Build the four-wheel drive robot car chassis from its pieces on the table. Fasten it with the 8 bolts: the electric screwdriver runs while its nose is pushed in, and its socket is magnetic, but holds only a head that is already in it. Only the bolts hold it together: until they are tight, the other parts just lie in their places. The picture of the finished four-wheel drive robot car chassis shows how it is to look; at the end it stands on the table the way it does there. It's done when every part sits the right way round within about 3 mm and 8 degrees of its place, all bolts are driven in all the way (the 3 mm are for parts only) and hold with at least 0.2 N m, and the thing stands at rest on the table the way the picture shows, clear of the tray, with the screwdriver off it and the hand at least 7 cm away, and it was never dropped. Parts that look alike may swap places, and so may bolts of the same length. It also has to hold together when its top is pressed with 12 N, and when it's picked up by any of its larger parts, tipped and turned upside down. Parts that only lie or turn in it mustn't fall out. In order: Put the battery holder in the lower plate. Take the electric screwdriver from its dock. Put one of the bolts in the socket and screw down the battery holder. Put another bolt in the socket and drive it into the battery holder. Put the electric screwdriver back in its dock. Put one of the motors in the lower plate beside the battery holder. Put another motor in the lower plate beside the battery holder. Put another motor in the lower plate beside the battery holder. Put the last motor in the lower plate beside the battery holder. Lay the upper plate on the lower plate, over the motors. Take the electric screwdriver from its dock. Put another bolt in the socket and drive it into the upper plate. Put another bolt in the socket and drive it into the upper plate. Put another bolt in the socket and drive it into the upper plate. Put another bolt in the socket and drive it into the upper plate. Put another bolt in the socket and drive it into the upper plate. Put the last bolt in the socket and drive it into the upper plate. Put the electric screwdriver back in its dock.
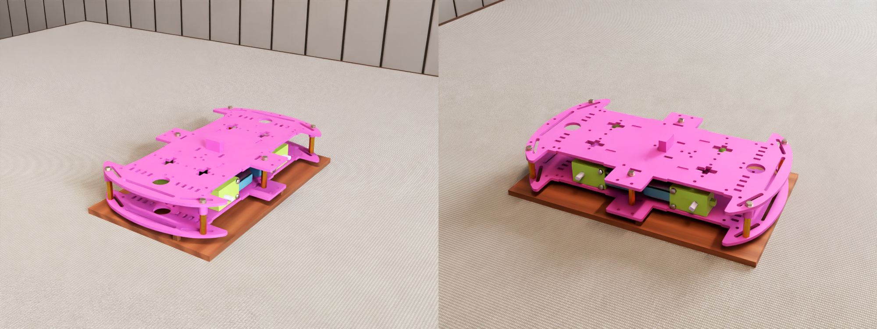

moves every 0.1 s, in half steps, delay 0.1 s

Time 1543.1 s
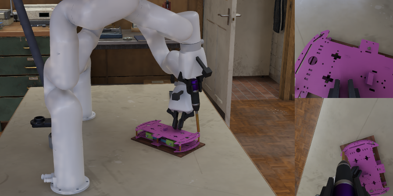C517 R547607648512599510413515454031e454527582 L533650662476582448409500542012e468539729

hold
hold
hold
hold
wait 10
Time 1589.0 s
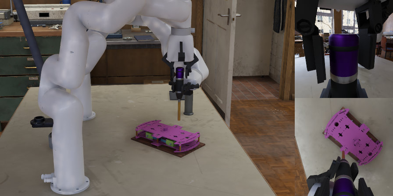C517 R535595671499600502400499502045e462531592 L534613669458501409409500542031e478548747

R502438501 L503494511500498500500
R502448501 L507490527500494500500
R502466501 L513486551500488500500
R501480498 L517482571498482499500
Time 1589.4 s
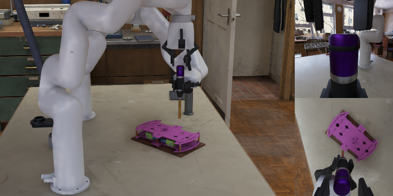C517 R535585671499600502400499502045e462531593 L536611677465501407406500535031e476546749

R501492498 L522478582498480499500
L523476587498480499500
L522476589498480499500
L522476591498478499500
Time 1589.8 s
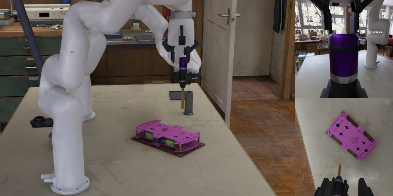C517 R535584671499600502400499502045e462532593 L540606694478501402402501522031e470542755

L522476591498478499500
L522478591498480499500
L520480588498480499500
L523478593498478499500
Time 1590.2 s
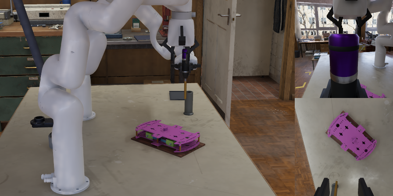C517 R535584671499600502400499502045e462532593 L545601715495500400400501505031e465540759

L522476591498480499500
L521474594498478499500
L521474594498478499500
L517484585498480499500
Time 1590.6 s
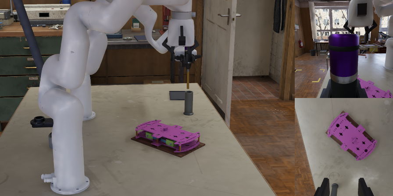C517 R535584671499600502400499502045e462532593 L550596737513498401401502487031e461539763

L514510564498486499500
L509534537498492499500
L504536509
L503522505
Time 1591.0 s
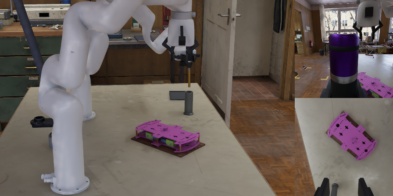C517 R535584671499600502400499502045e462532593 L552601745518497402402502482031e463542768

L500510500502500501500
hold
hold
hold
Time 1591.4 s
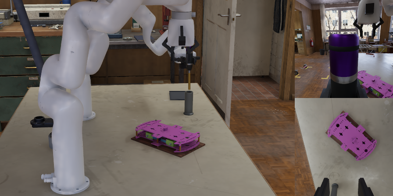C517 R535584671499600502400499502045e462532593 L552602745518498402402502482031e463543768

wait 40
L501500498
L501510496
L502522492501500498500
L502542494
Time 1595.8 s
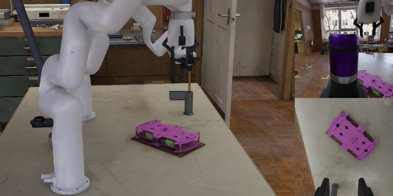C517 R535584671499600502400499502045e462532593 L552605744518498402402502482031e464544768

L502556499
L501564502
L501562502
L500554500
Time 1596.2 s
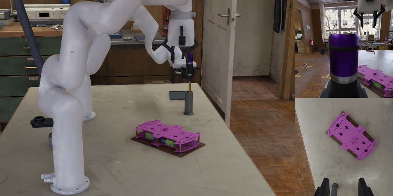C517 R535584671499600502400499502045e462532593 L552620744518498402402502482031e469550772

L500542500e518518503
L502528501
L501520498
L500518500
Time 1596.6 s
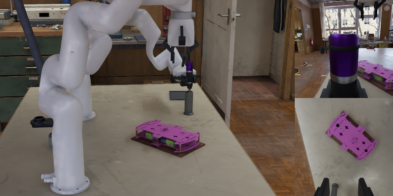C517 R535584671499600502400499502045e462532593 L552626744518498402402502482031e472553773

L500516500
L500516500
L498516499
L500512500
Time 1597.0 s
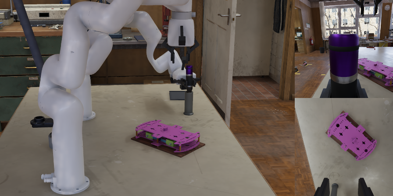C517 R535584671499600502400499502045e462532593 L552630744518498402402502482031e474555774

L502508501
L500506500
hold
hold
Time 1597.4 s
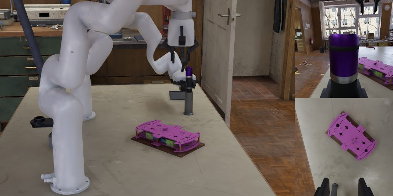C517 R535584671499600502400499502045e462532593 L552631744518498402402502482031e474556774

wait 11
L502500499500500500521
hold
hold
hold
hold
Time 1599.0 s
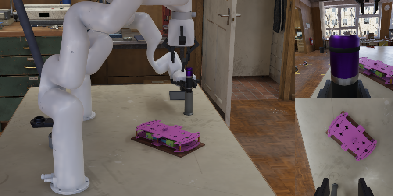C517 R535584671499600502400499502045e462532593 L552631744518498402402502482051e474556774

hold
L499502502
L497502512
L496502524
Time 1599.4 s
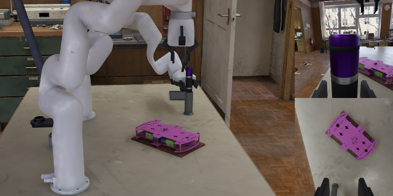C517 R535584671499600502400499502045e462532593 L552631745518498402402502482052e474556774

L491500543
L485500556
L487500567
L487502559500500500500
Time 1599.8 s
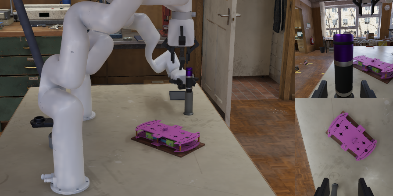C517 R535584671499600502400499502045e462532593 L550631756519498402402502481052e473559779

L491502543
L494502531
L497500512
L500500506
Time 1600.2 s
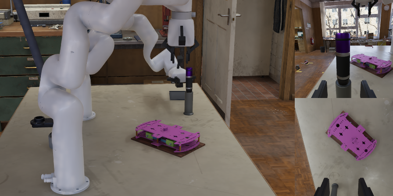C517 R535584671499600502400499502045e462532593 L548631763519498402402502481052e472561782

hold
hold
hold
hold
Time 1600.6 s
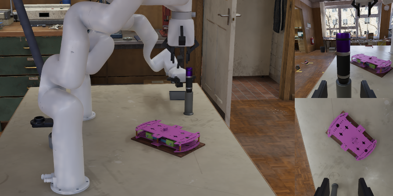C517 R535584671499600502400499502045e462532593 L548631763519498402402502481052e472562782

hold
hold
hold
hold
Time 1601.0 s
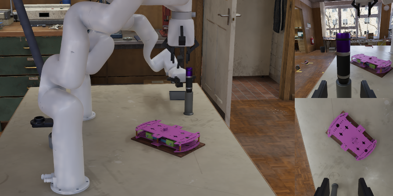C517 R535584671499600502400499502045e462532593 L548631763519498402402502481052e472562782

hold
hold
hold
hold
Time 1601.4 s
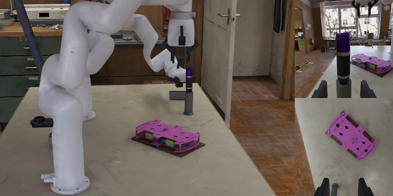C517 R535584671499600502400499502045e462532593 L548631763519498402402502481052e472562782

done
